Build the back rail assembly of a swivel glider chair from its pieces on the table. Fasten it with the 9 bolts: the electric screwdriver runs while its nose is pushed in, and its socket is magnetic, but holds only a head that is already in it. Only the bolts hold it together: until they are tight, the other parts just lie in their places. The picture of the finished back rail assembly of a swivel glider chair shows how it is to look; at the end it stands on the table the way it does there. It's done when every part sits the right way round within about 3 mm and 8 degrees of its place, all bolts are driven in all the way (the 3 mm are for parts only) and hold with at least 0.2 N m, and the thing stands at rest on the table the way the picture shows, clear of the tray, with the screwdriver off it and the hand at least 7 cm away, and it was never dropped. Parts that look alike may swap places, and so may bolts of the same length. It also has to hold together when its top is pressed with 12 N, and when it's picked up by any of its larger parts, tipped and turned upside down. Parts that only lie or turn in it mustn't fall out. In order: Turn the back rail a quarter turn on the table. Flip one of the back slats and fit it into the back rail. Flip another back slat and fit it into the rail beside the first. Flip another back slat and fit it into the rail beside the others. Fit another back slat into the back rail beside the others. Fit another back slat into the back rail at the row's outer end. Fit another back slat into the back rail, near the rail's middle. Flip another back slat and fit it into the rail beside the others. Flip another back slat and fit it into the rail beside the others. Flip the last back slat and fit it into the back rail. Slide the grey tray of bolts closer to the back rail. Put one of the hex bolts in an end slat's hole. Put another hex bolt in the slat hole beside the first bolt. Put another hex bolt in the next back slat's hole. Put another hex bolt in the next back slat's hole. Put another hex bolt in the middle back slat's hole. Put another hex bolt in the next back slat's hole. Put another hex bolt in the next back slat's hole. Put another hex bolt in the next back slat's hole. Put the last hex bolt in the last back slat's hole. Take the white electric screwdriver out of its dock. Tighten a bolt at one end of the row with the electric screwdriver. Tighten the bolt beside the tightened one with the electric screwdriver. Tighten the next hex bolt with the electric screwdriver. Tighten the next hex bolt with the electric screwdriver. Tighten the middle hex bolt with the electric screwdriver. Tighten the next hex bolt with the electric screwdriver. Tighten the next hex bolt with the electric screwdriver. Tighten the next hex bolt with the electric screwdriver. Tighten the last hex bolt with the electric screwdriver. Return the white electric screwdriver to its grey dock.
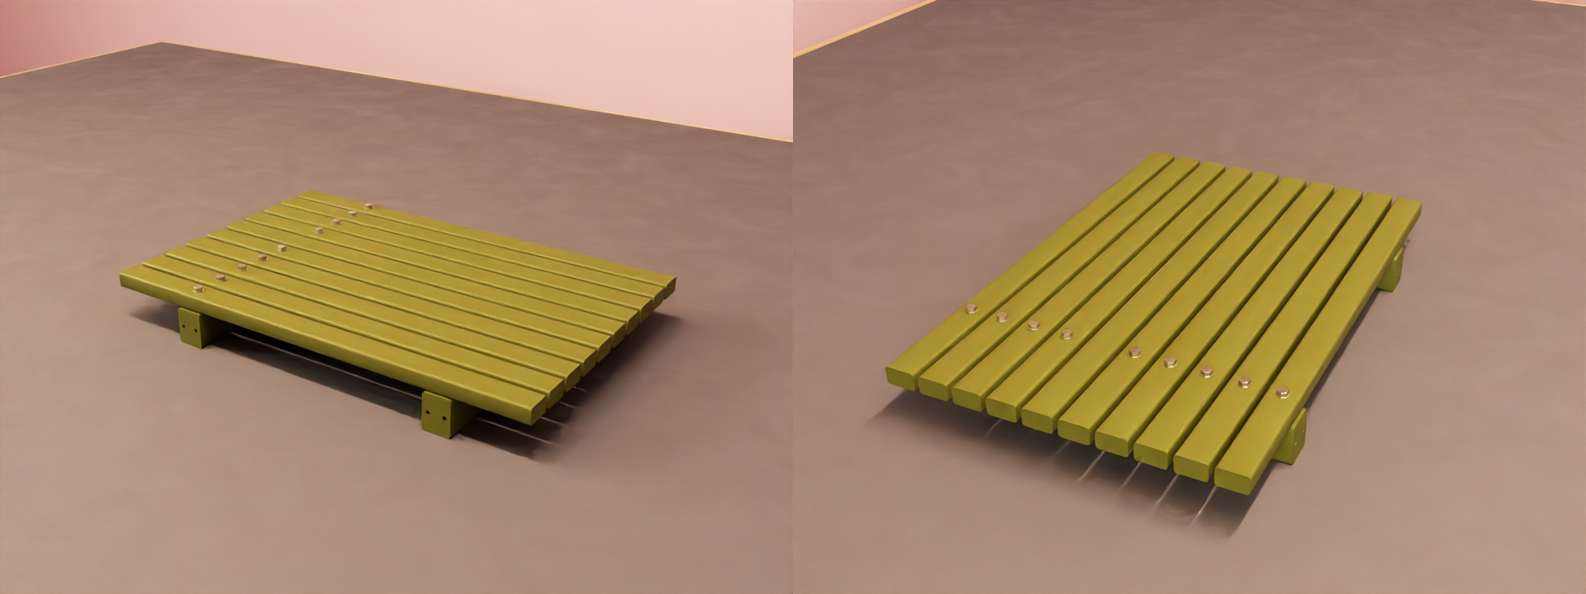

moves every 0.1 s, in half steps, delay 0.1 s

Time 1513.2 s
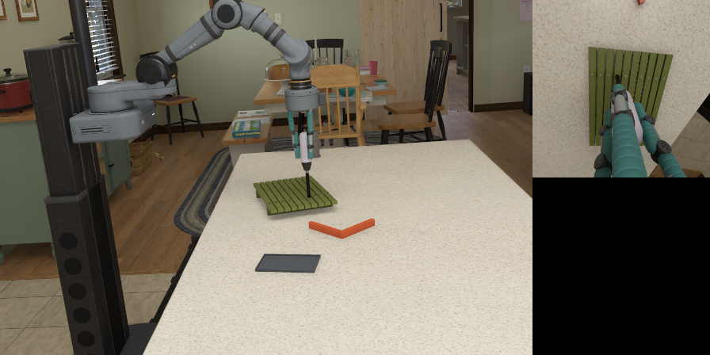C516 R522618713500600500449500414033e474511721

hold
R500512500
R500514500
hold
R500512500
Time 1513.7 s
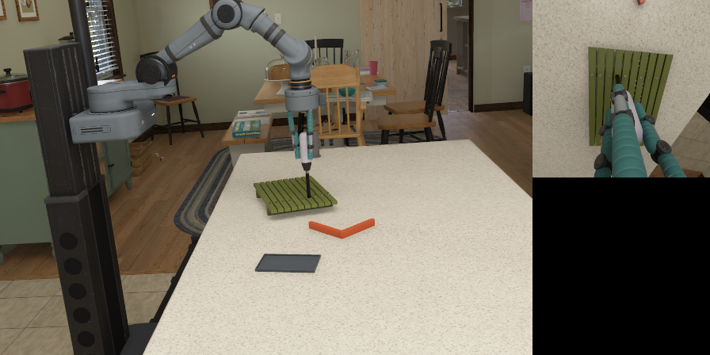C516 R522618713500600500449500414033e474511721

hold
hold
R500512500
hold
R500514500
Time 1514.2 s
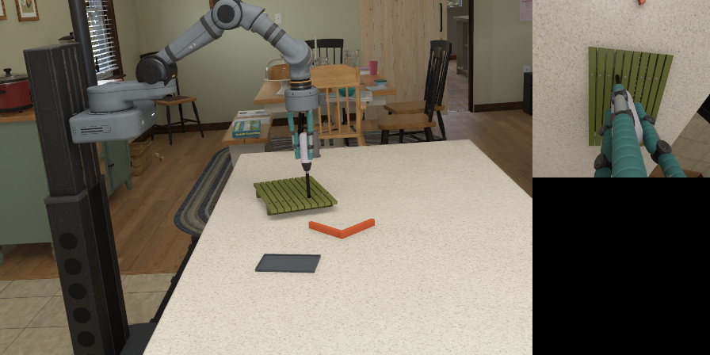C516 R522618713500600500450500413033e475511721

hold
R500512500
hold
hold
R500514500
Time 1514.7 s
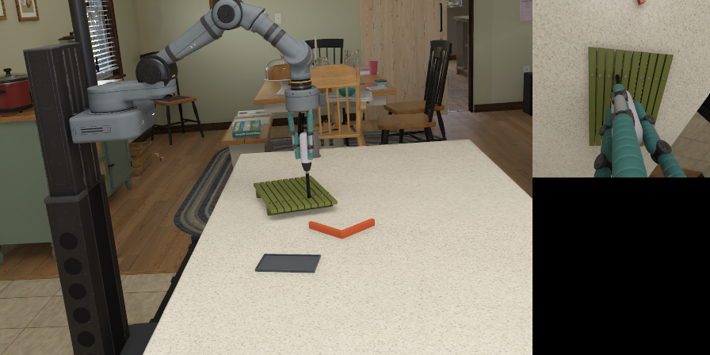C516 R522618713500600500449500414033e475511721

hold
hold
hold
R500512500
hold
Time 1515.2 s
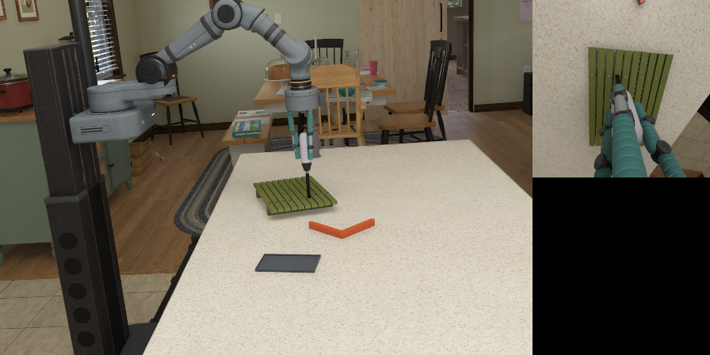C516 R522618713500600500449500414033e475511721

hold
hold
hold
hold
hold
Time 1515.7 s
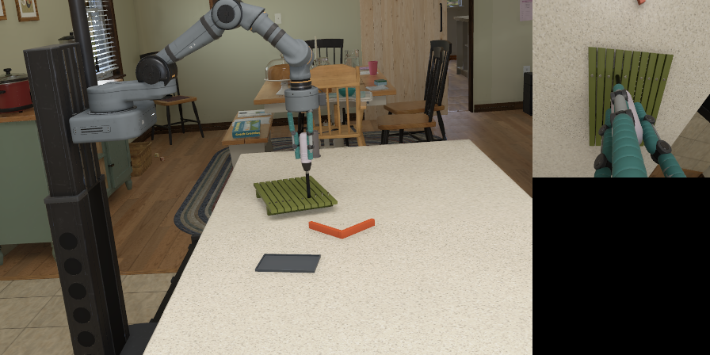C516 R522618713500600500449500414033e474511721

hold
hold
hold
hold
hold
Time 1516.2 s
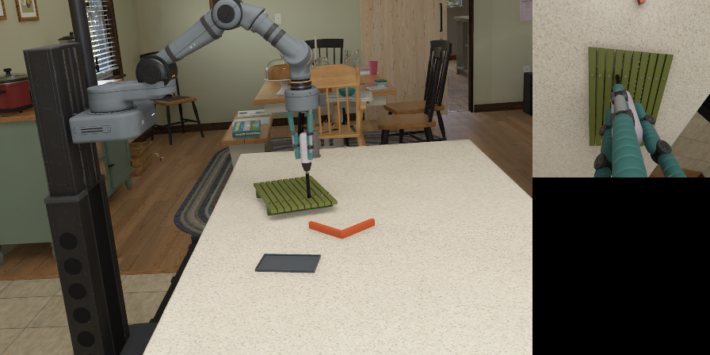C516 R522618713500600500449500414033e474511721

hold
hold
hold
hold
hold
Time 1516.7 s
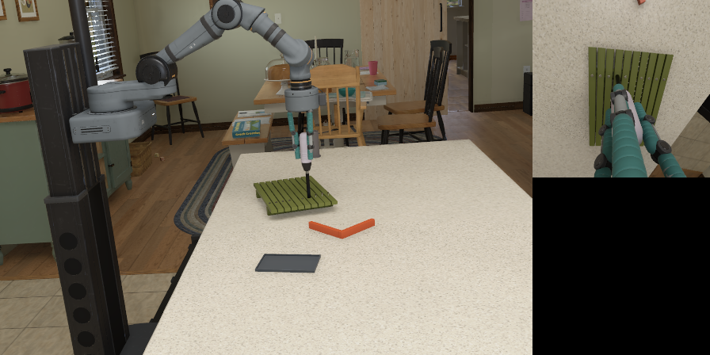C516 R522618713500600500449500414033e474511721

hold
hold
hold
hold
hold
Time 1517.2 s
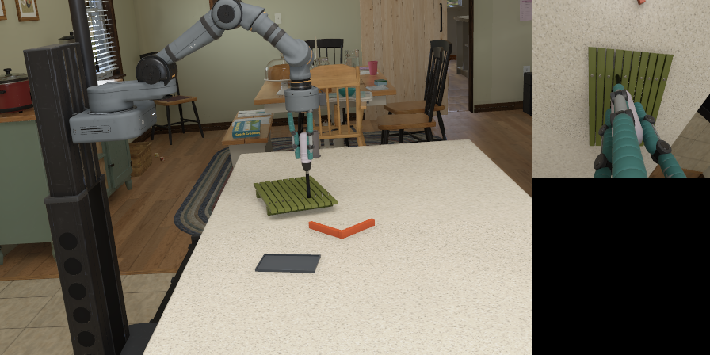C516 R522618713500600500449500414033e474511721

hold
hold
hold
hold
hold
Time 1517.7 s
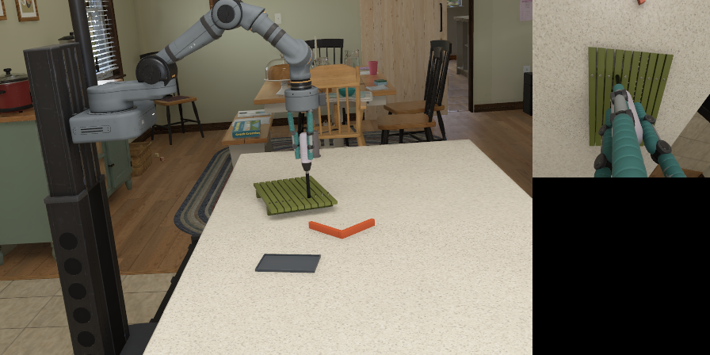C516 R522618713500600500449500414033e474511721

hold
hold
hold
hold
hold
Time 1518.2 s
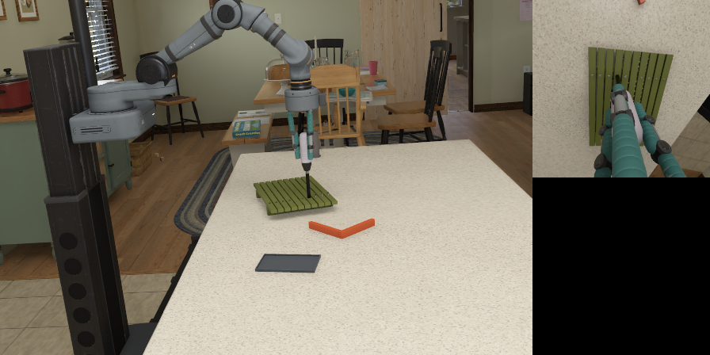C516 R522618713500600500449500414033e474511721

hold
hold
hold
hold
hold
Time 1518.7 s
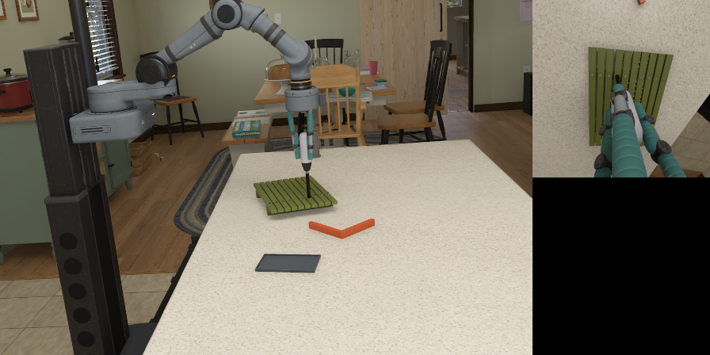C516 R522618713500600500449500414033e474511721

hold
hold
hold
hold
hold
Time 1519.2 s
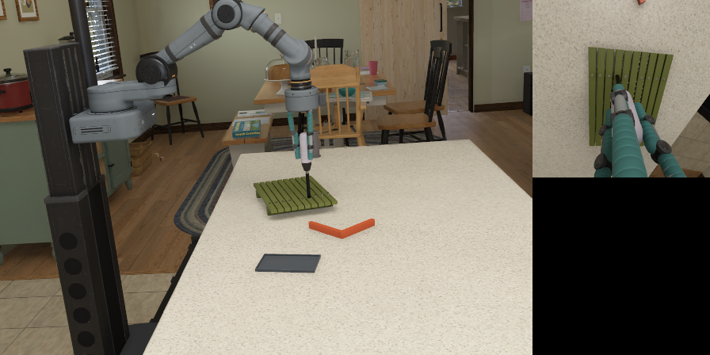C516 R522618713500600500449500414033e474511721

hold
hold
hold
hold
hold
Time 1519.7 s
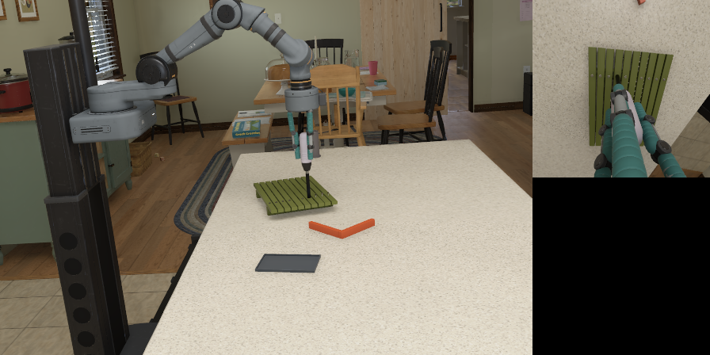C516 R522618713500600500449500414033e474511721

hold
hold
hold
hold
hold
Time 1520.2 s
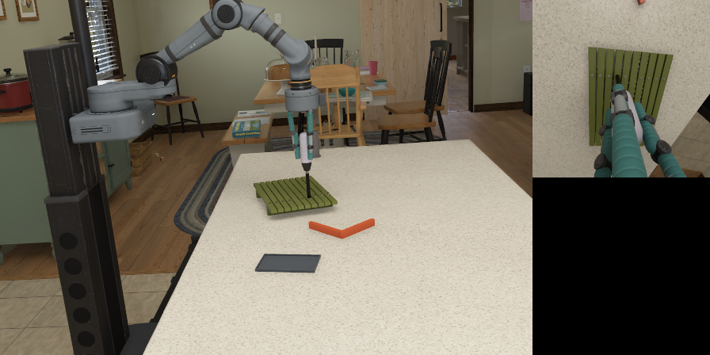C516 R522618713500600500449500414033e474511721

hold
hold
hold
R500502500
R498490501
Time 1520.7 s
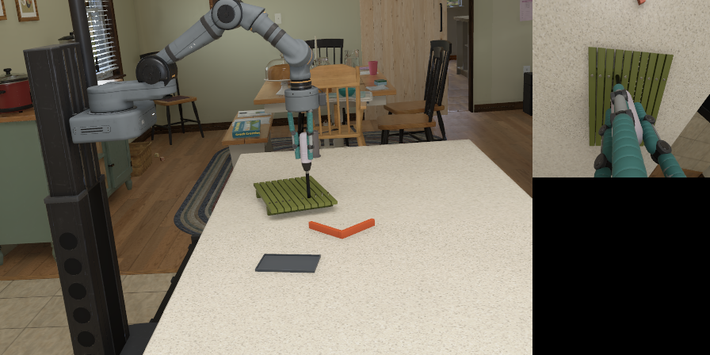C516 R522618713500600500449500414033e474511721

R498482501
R500476500
R504472498
R510478498
R516484497
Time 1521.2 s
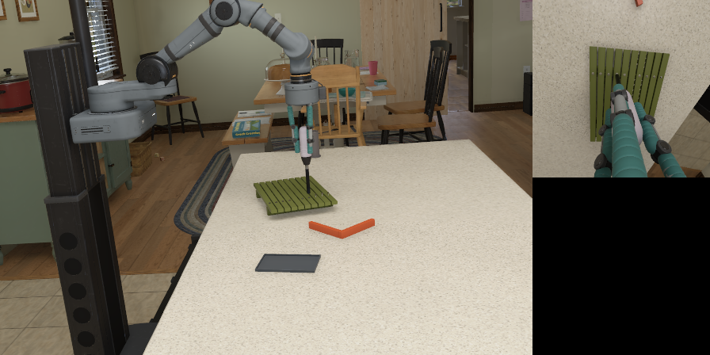C516 R523613713500600500449500414033e473509721

R519492498
R519496498
R516498497500500500500
R514498496
R510500498
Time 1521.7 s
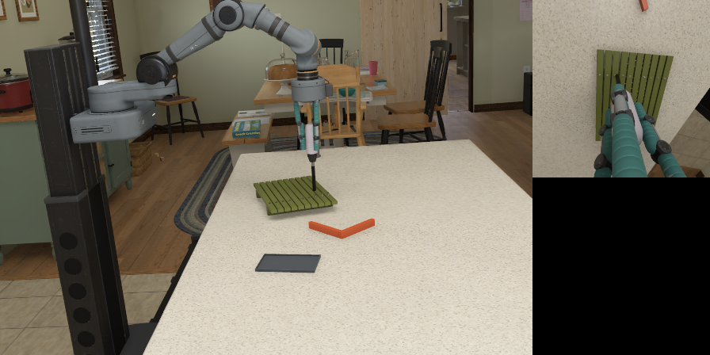C516 R528612712499600500449499414033e475513721

hold
hold
hold
hold
hold
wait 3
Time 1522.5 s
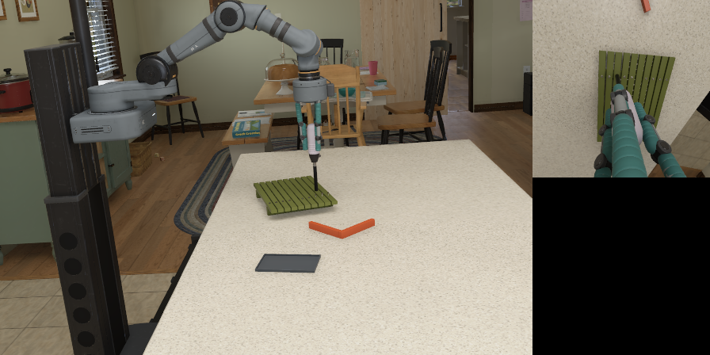C516 R528612712499600500449499414033e476513721

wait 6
R499502503
R498504505
R499504507
R498504505
R498504505
R499504503
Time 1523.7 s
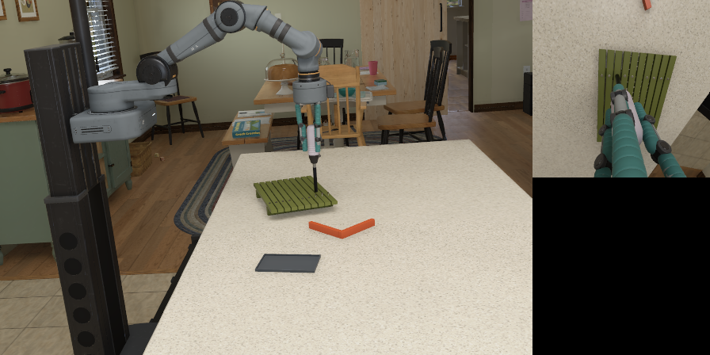C516 R528614713499600500449499414033e476513721

R497502503
R497502503
R499502503
hold
R500500500
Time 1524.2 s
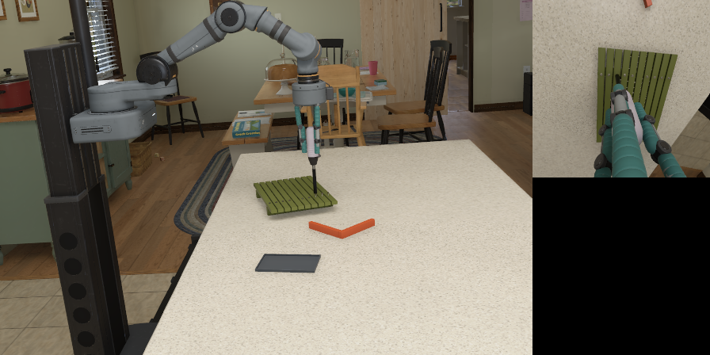C516 R527615714499600500449499414033e476514722

R500500500
R500502500
R500502500
R500498500
hold
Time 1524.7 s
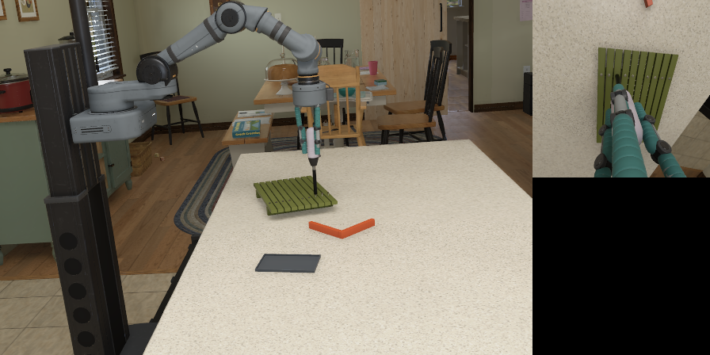C516 R528615714499600500449499414033e476514722

hold
hold
hold
hold
hold
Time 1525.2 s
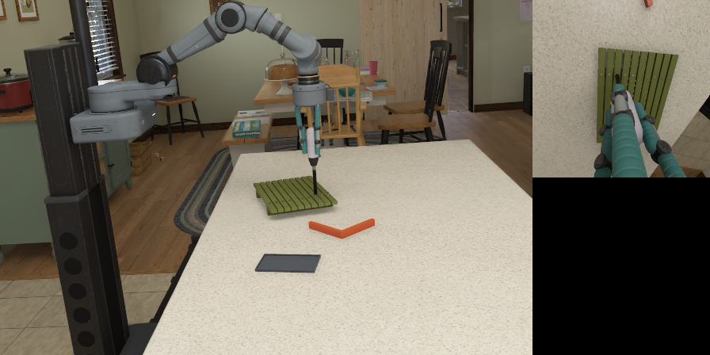C516 R528615714499600500449499414033e476514722

hold
hold
hold
hold
R500494500
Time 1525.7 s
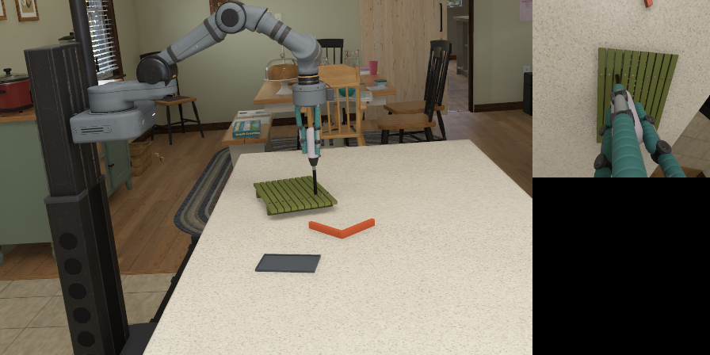C516 R528615714499600500449499414033e476514722

R499488498
R498484496
R499484494
R501486493
R503492492
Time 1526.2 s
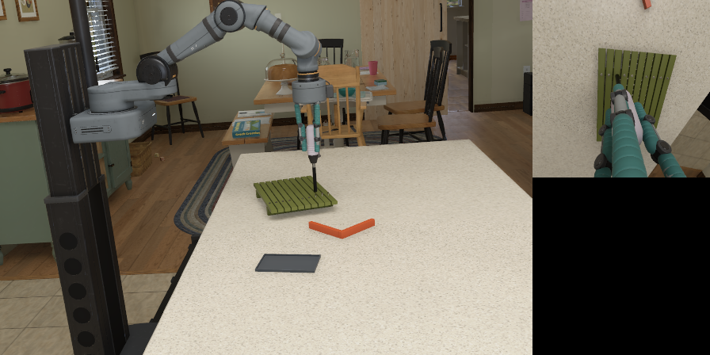C516 R528612713499600500449499414033e476513721

R501498493
hold
hold
hold
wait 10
R500500504
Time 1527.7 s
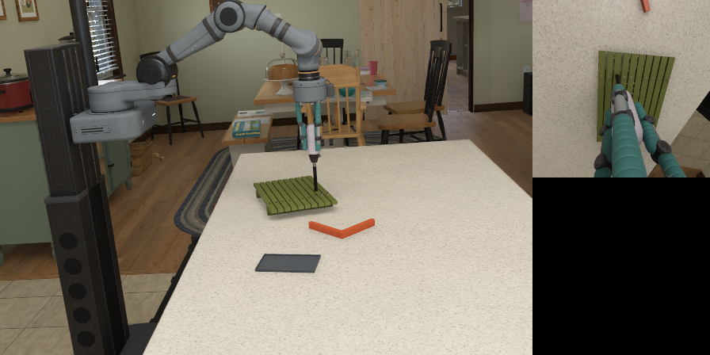C516 R528612712499600500449499414033e476513720

R499502509
R498504510
R499506507
R498506505
R498506505
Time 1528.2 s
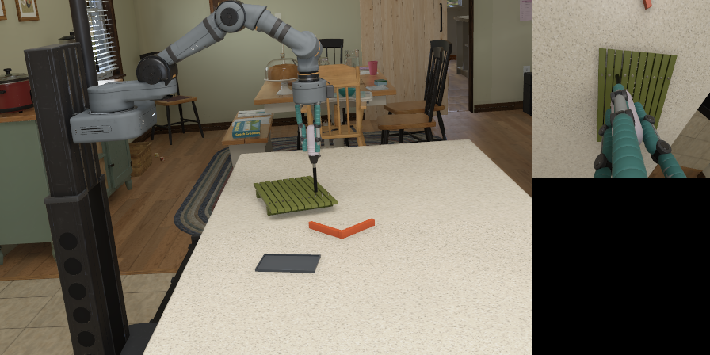C516 R528614714499600500449499414033e476513722

R499504503
hold
R500500500
R500502500
R498502501
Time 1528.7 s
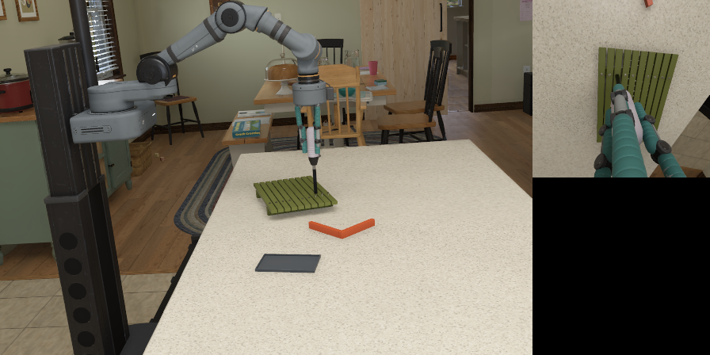C516 R528615714499600500449499414033e476514722

R500500500
R500500500
hold
R500502500
R500498500
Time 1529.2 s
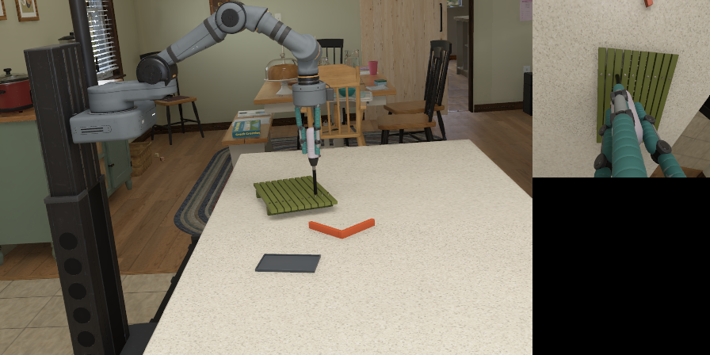C516 R528615714499600500449499414033e476514722

hold
hold
hold
hold
hold
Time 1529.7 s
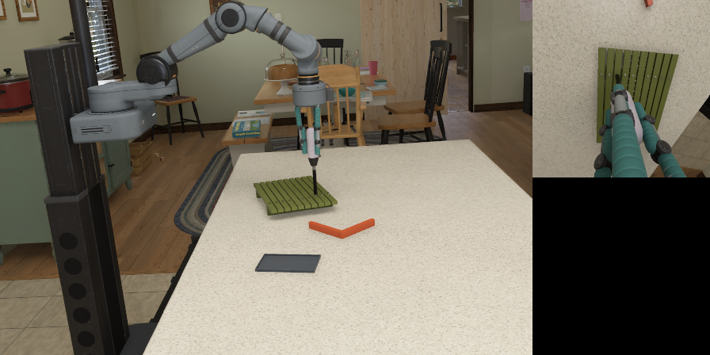C516 R528615714499600500449499414033e476514722

hold
hold
hold
hold
hold
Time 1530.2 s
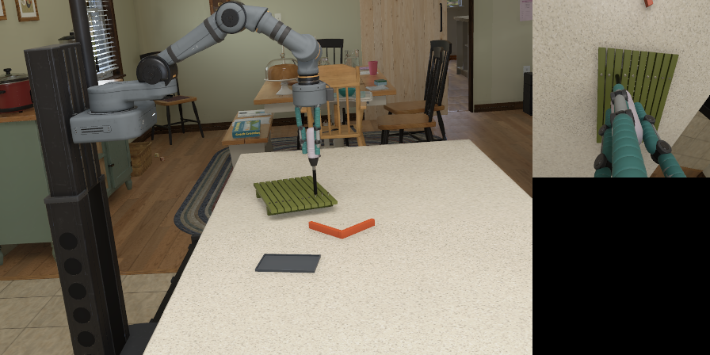C516 R528615714499600500449499414033e476514722

hold
hold
hold
hold
hold
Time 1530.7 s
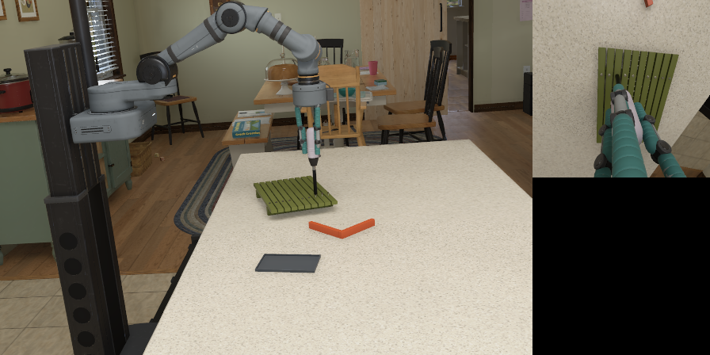C516 R528615714499600500449499414033e476514722

hold
hold
hold
hold
hold
